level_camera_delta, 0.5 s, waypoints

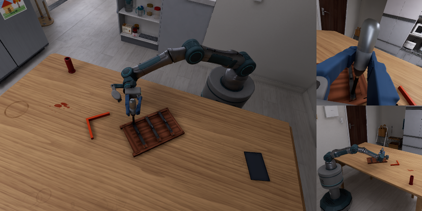R -76 725 510, 10 5 -99, -100 1 -10, 29. Base. Camera 887, 7 79 61, 100 -9 0

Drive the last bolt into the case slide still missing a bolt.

R500505500499500500472
